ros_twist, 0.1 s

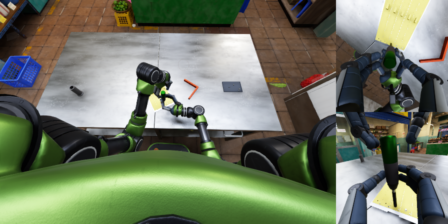R 448 50 887, 64 77 1, 77 -64 0, 23, tips 0 -21 145, 12 20 146, -12 19 147. L 457 53 959, 0 0 -100, 71 -70 0, 49, tips 0 34 145, 12 -33 146, -12 -33 147. Base. Camera 88 3 1577, 36 2 -93, 6 -100 0

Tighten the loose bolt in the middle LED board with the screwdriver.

right_twist: {linear: {x: 0.000, y: 0.000, z: 0.000}, angular: {x: 0.00, y: 0.00, z: 0.00}}
right_gripper: {position: 0.008}
right_thumb: {thumb_x: 0.000, thumb_y: 0.000, thumb_z: 0.000}
right_index: {index_x: 0.000, index_y: 0.000, index_z: 0.000}
right_middle: {middle_x: 0.000, middle_y: 0.000, middle_z: 0.000}
left_twist: {linear: {x: 0.000, y: 0.000, z: 0.000}, angular: {x: 0.00, y: 0.00, z: 0.00}}
left_gripper: {position: 0.038}
left_thumb: {thumb_x: 0.000, thumb_y: -0.092, thumb_z: -0.010}
left_index: {index_x: 0.000, index_y: 0.073, index_z: -0.010}
left_middle: {middle_x: 0.000, middle_y: 0.060, middle_z: -0.010}
cmd_vel: {linear: {x: 0.000, y: 0.000}, angular: {z: 0.00}}
